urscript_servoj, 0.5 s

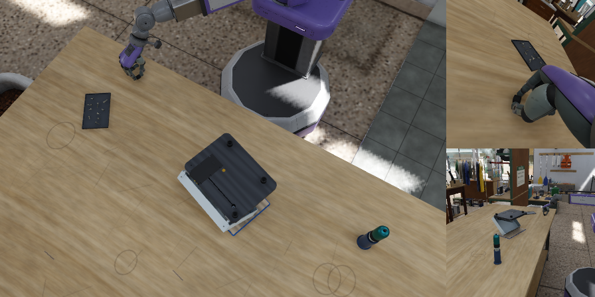R joints 39 83 76 22 -53 -24, 596 -341 22, 3 14 -99, 94 -34 -2, 0, tips 15 35 122, 15 64 122, 7 34 79, -8 30 71, -17 31 63. Torso joints 545. Base. Camera 1144 405 1300, -33 -22 -92, -52 85 -2
servoj([0.6762, 1.4550, 0.076, 0.3804, -0.9171, -0.4263])
rq_move(255)
set_thumb([0.015, 0.035, 0.122])
set_index([0.015, 0.064, 0.122])
set_middle([0.007, 0.034, 0.079])
set_ring([-0.008, 0.030, 0.071])
set_little([-0.017, 0.031, 0.063])
set_torso([0.545])
set_base([0.000, 0.000, 0.0000])

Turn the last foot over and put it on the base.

servoj([0.7907, 1.4119, 0.113, 0.7358, -1.1128, -0.4880])
set_thumb([0.015, 0.039, 0.120])
set_index([0.015, 0.060, 0.122])
set_ring([-0.008, 0.030, 0.070])
set_little([-0.017, 0.031, 0.064])
